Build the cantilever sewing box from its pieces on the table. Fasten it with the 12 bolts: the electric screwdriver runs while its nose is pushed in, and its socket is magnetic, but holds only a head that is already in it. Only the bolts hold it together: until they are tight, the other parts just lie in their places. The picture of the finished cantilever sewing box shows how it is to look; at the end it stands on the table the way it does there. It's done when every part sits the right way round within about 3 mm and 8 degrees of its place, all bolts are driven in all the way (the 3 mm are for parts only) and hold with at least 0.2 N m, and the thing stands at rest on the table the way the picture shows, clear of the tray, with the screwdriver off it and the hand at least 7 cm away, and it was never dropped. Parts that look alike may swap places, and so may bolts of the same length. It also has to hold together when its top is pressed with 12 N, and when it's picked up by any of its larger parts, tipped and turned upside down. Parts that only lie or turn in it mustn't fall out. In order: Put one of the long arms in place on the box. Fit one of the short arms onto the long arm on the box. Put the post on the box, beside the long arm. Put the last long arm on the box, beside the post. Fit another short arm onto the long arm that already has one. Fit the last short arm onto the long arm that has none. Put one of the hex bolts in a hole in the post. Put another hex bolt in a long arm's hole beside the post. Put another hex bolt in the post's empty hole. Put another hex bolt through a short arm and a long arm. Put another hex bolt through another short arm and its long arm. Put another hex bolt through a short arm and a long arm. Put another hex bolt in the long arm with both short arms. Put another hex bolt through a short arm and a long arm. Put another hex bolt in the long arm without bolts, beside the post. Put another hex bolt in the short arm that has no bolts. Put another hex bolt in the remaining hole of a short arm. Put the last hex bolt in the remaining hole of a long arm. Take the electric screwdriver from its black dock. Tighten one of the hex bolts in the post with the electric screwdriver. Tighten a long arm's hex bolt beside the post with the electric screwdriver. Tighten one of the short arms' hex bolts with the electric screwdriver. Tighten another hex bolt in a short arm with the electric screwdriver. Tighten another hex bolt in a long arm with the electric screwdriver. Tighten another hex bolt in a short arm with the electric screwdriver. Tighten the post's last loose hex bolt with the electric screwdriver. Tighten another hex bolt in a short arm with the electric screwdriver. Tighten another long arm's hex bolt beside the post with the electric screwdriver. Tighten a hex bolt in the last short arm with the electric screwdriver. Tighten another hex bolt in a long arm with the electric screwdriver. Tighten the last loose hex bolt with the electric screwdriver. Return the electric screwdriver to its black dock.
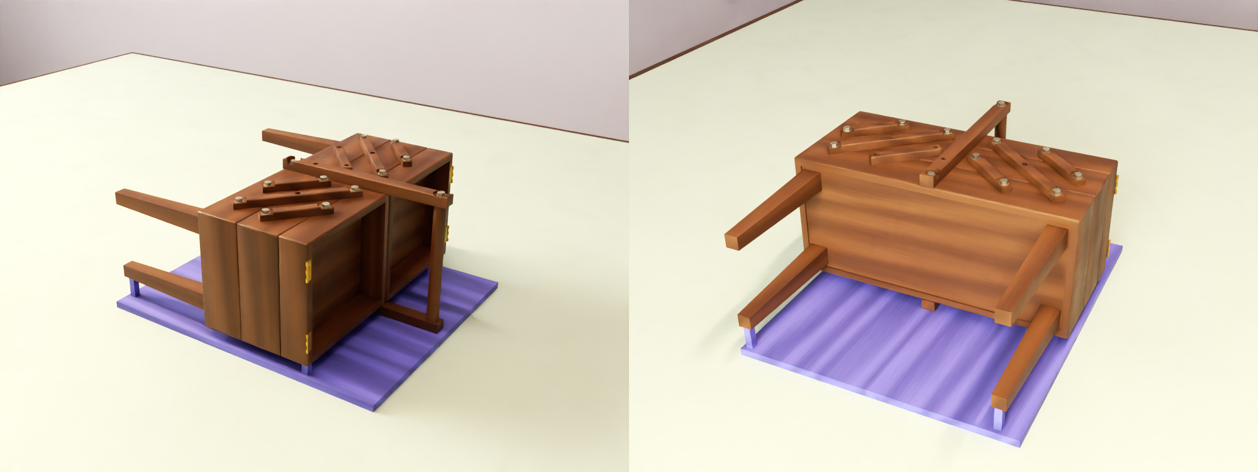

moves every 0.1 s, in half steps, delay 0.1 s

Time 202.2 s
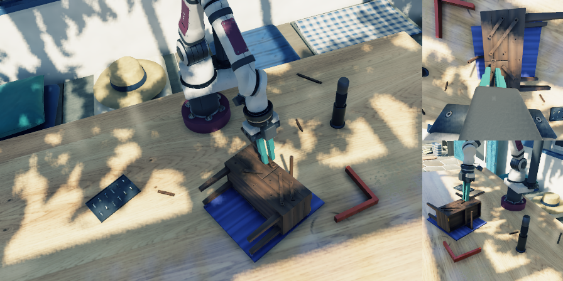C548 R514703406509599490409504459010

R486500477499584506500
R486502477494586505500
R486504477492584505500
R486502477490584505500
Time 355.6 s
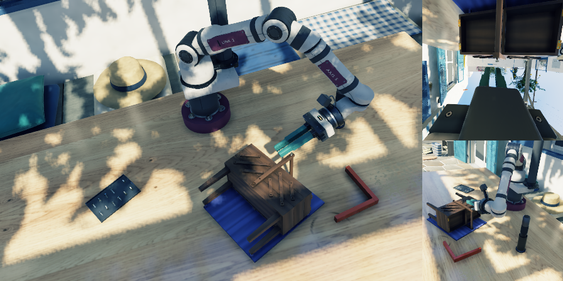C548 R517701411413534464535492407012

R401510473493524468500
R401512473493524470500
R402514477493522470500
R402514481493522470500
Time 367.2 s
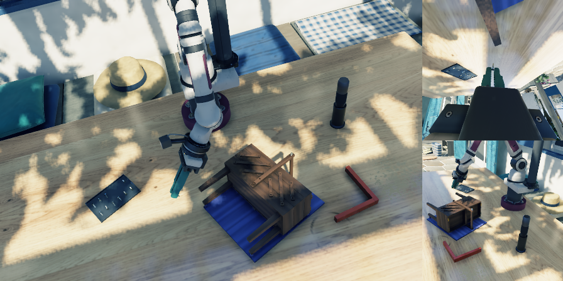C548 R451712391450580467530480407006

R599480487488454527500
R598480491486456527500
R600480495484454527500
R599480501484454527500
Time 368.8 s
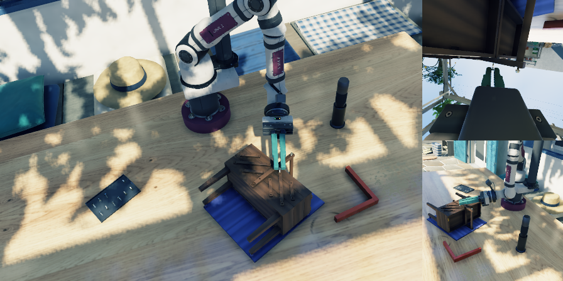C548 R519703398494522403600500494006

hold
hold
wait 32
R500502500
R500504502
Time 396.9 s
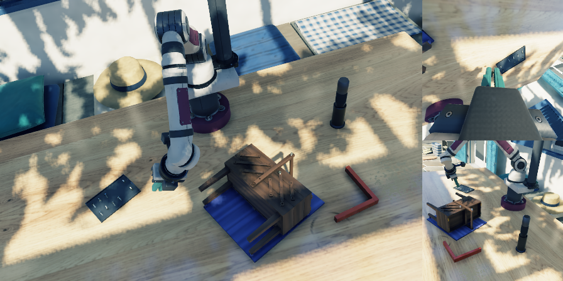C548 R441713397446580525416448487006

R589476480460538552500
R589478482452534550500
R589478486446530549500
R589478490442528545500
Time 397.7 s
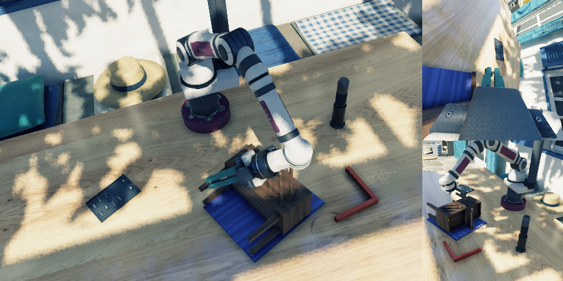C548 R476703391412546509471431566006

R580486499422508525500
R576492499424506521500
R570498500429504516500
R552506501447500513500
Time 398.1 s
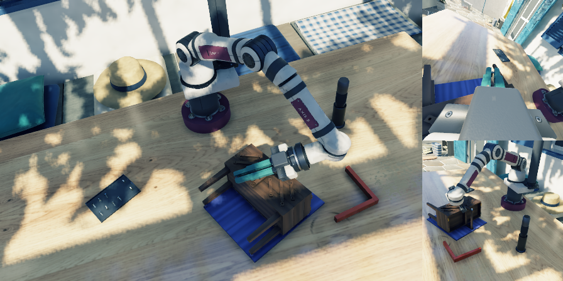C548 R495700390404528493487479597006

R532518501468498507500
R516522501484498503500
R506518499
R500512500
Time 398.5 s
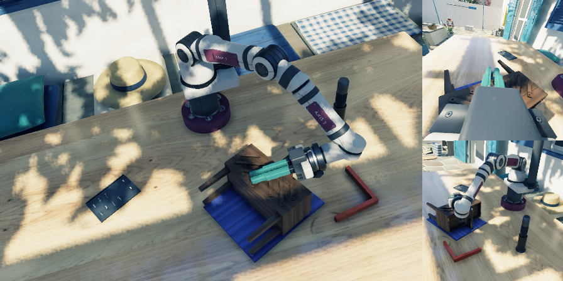C548 R501702390403521487487500599006

hold
hold
hold
hold
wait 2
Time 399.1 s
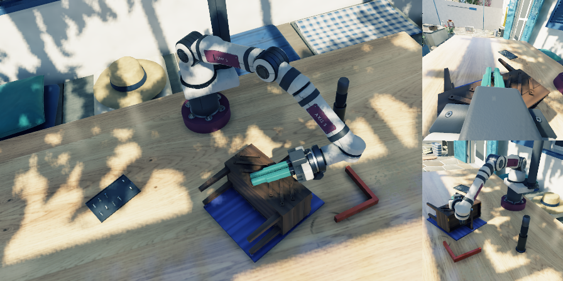C548 R501704390403521487487500599006

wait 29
R502502498
R502506498
R500506500
R500506500
hold
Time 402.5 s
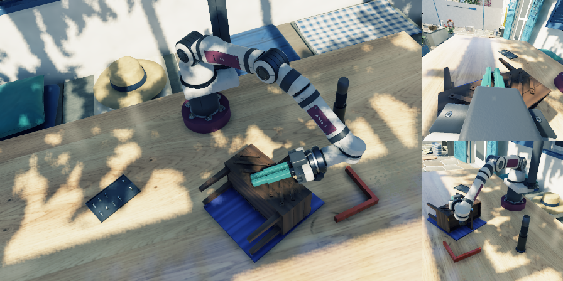C548 R502704390403521487487500599006

R500502500
hold
hold
hold
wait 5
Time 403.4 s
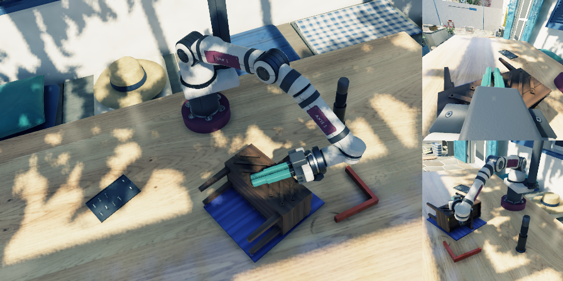C548 R502705390403521487487500599006

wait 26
R500500500
R502498500
R502500500
R500504500
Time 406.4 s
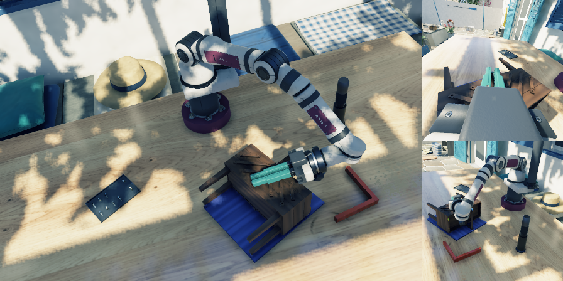C548 R502704390403521487487500599006

hold
hold
hold
hold
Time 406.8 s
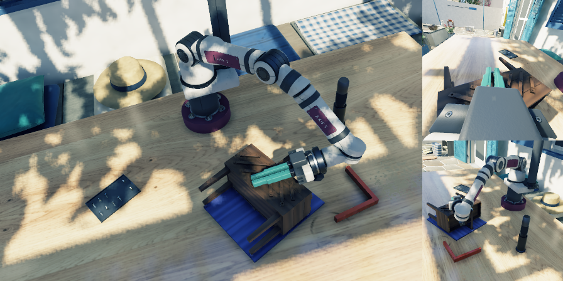C548 R502705390403521487487500599006

hold
hold
hold
hold
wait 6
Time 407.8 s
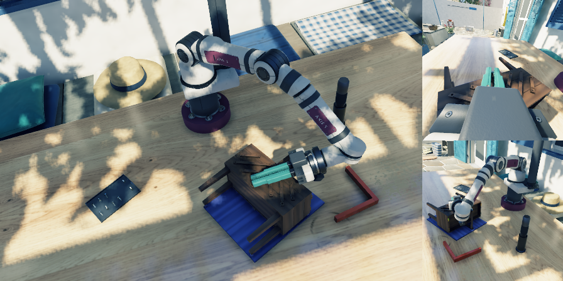C548 R502705390403521487487500599006

hold
hold
hold
hold
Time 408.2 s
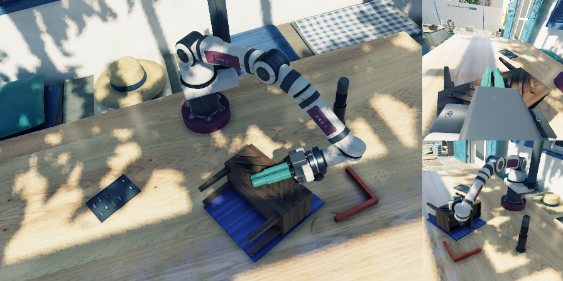C548 R502705390403521487487500599006

hold
hold
hold
hold
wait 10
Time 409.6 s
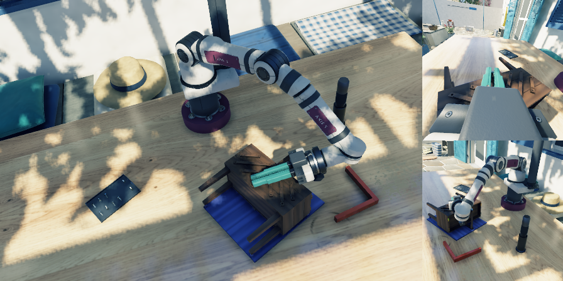C548 R502705390403521487487500599006

hold
hold
hold
hold
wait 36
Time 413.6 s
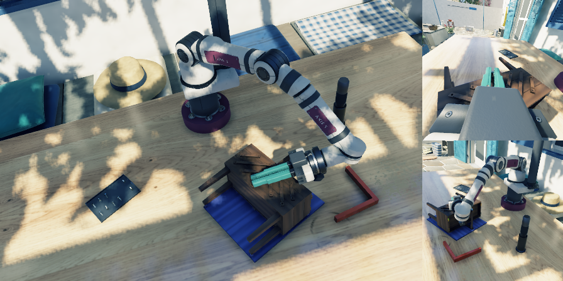C548 R502705390403521487487500599006

hold
hold
hold
hold
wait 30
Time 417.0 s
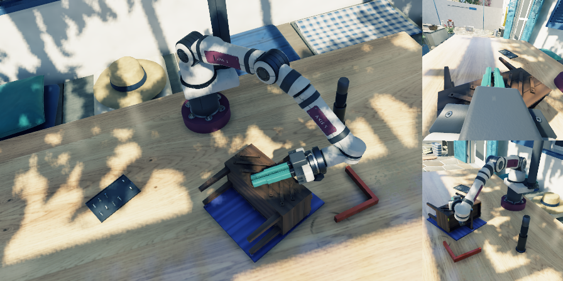C548 R502705390403521487487500599006

hold
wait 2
R500502500
hold
R500504500
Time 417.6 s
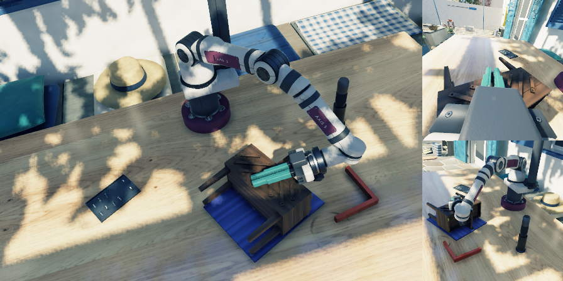C548 R502705390403521487487500599006

R502504500500500500514
R502502500500500500506
hold
hold
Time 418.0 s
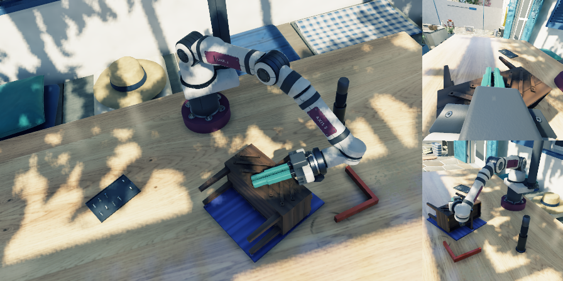C548 R502706390403521487487500599012

hold
hold
R498490500
R496472500502500498500
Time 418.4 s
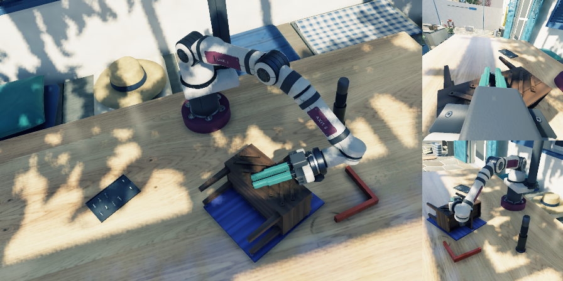C548 R502706390403521487487500599012

R478466500515502491504
R447478497536504479500
R421496495547504470500
R407510496543504464497
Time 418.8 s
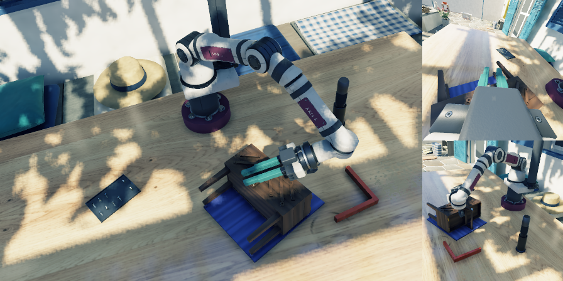C548 R494700390406533493487484598016

R401518499535506461500
R403520499526508459500
R406522500519510460500
R406524506513512461500
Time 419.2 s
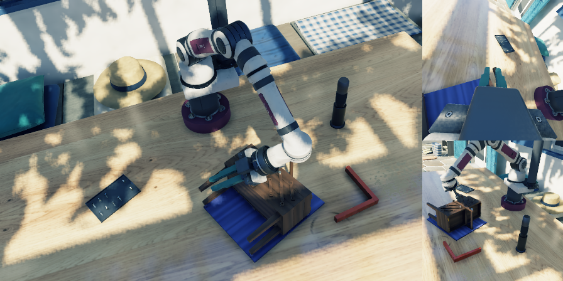C548 R471705389421560509484465592013

R405524511507514463500
R403522511499516464500
R401522513495518466500
R405524517491522469500
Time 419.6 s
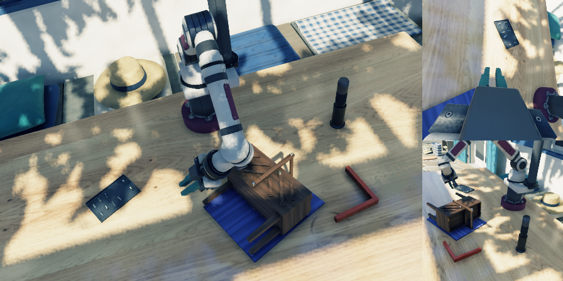C548 R453709391439577517485467593013

R407524520487524471500
R409526520484528473500
R411526520482532476500
R412524526480538476500
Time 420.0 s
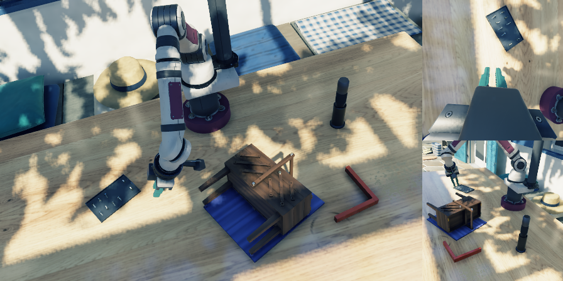C548 R433715395461590519497478598013

R410524530478542478500
R411528532478546480500
R411532532478550482500
R413534534478556484500
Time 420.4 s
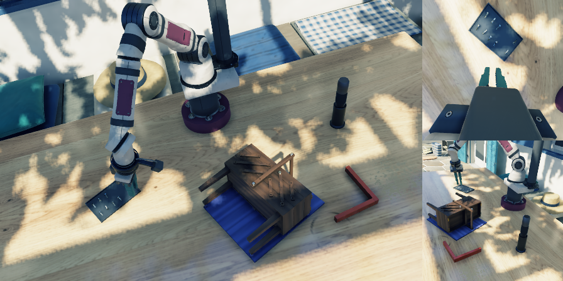C548 R414720401482598513527492596013

R413534536478560484500
R413534538478564484500
R419538535481560486500
R426542531485552489500
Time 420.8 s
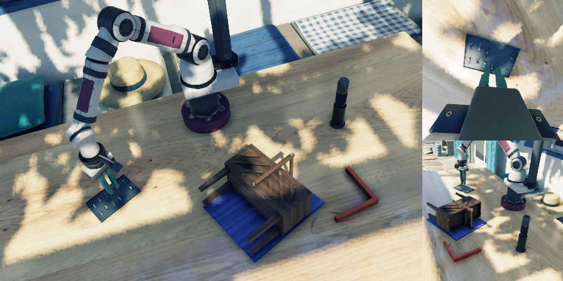C548 R396728409499600502565499576013

R446542521489538493500
R473538510494520497500
R490530503
R498522500
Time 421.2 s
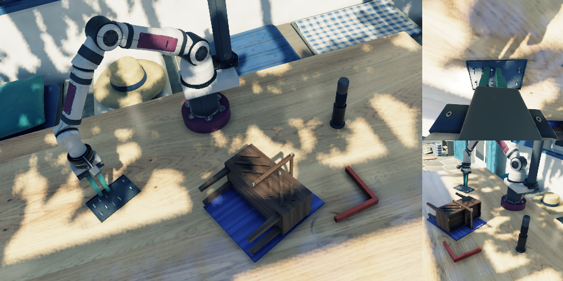C548 R386736413504600495581500559013

R500514498
hold
R500502500
hold
hold
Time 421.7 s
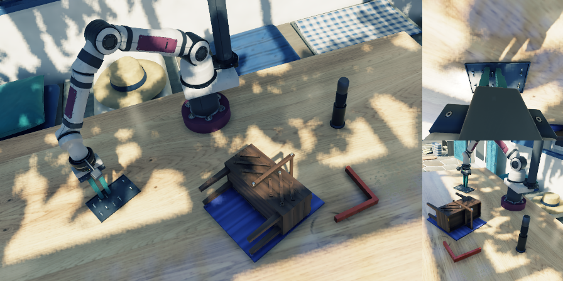C548 R386738413504600495581500559013

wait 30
R500500500500500500487
hold
hold
hold
hold
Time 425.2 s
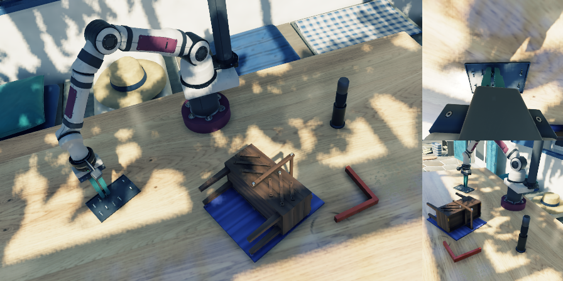C548 R386738413504600495581500559006

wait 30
R502486500502502500500
R506466497502504498500
R527454484507514491500
R553452465515528485500
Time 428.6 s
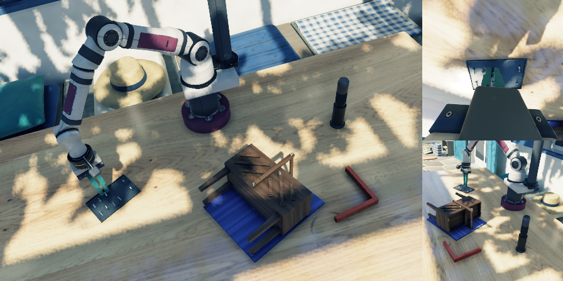C548 R387734412505600496582499557006

R572454453522540480500
R582460451524546474500
R590466450524548472500
R594470451524550472500
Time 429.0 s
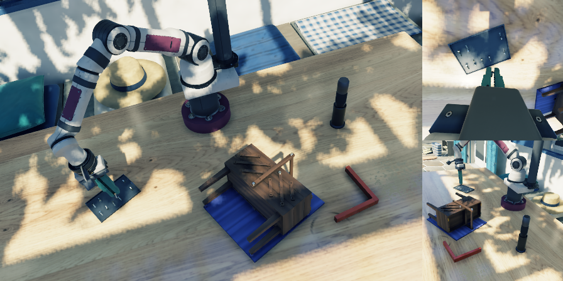C548 R402724403520598508593479529006

R598472455523552470500
R599472459523552468500
R601472461523552468500
R605472464523554466500
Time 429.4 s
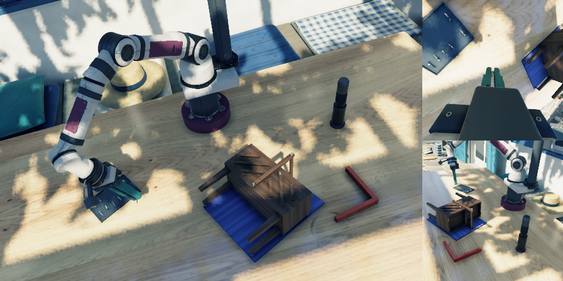C548 R423718394543589513590458488006

R604474469523554466500
R604476473523552466500
R605476479525554464500
R605474483525554464500
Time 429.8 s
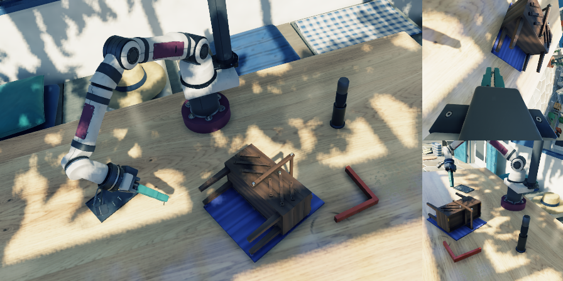C548 R445713388566575506566446448006

R605474487525554462500
R608476492525554462500
R608478498525554462500
R609476502527554461500
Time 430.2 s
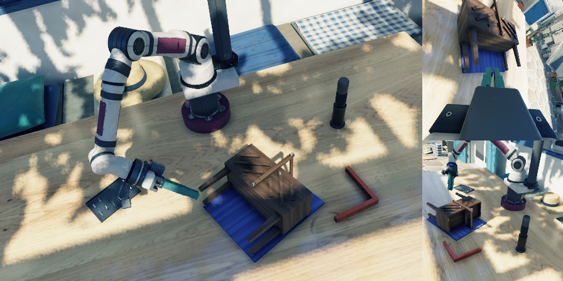C548 R468708386583555488525446420006

R607476507526552459500
R606478513528552459500
R602482517528552459500
R598484521528552459500
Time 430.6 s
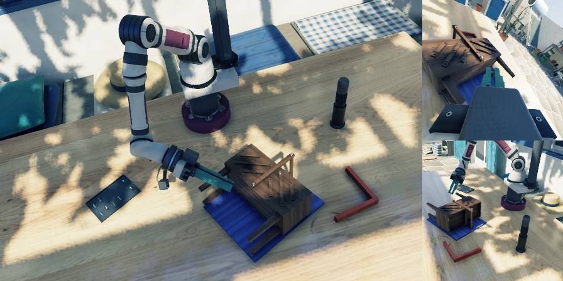C548 R492703388586535463477463410006

R592488524529550461500
R587494524527544463500
R564506520522534472500
R538516517513522483500
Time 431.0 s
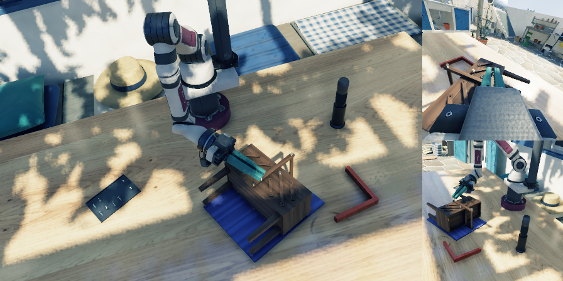C548 R511701393577523440441492420006

R517518511505510491500
R508516503
R502512500
R500504500
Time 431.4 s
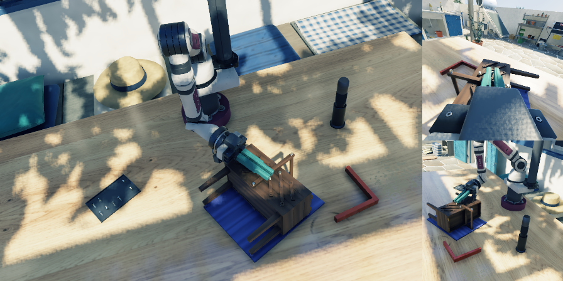C548 R515704394574521436435499424006

hold
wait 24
R500502502
R500504502
R502506502
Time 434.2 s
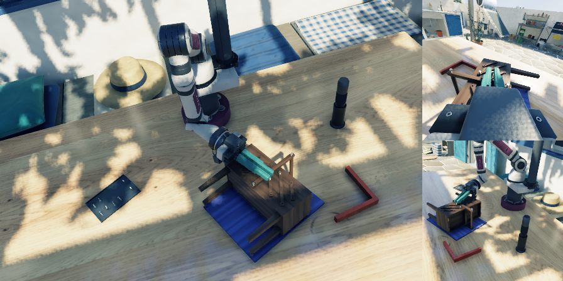C548 R514704394574521436435498424006

hold
R500502500
hold
hold
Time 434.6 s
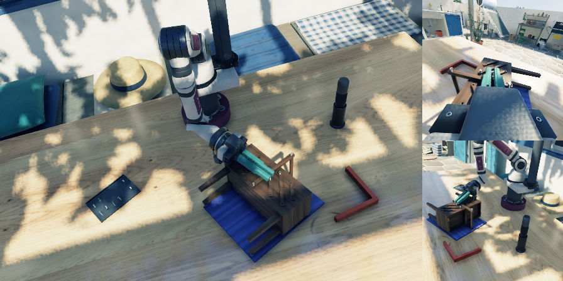C548 R515705395574521436435498424006

hold
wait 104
R500502500
R500504500
R500504500
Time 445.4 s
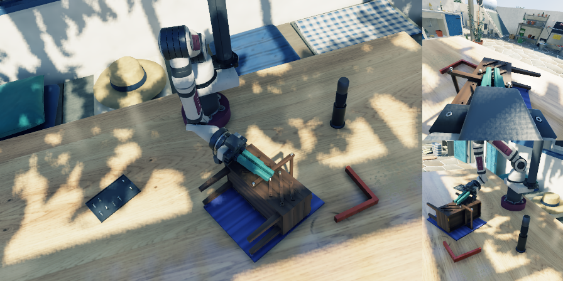C548 R515705395574521436435498424006

R500504500500500500514
R500502500500500500506
hold
hold
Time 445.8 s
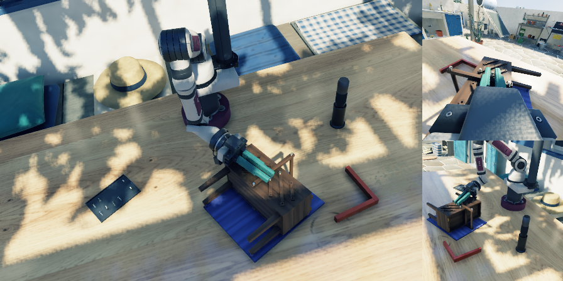C548 R515706395574521436435498424013

R500498502
R496484500500498500500
R488468499496494502500
R466464497487482511504
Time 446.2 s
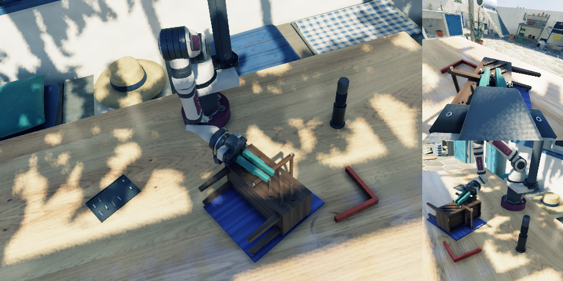C548 R514705395574521436435498424012

R442474497478466518500
R417490497470454525500
R405504498464448529497
R400514501461444534500
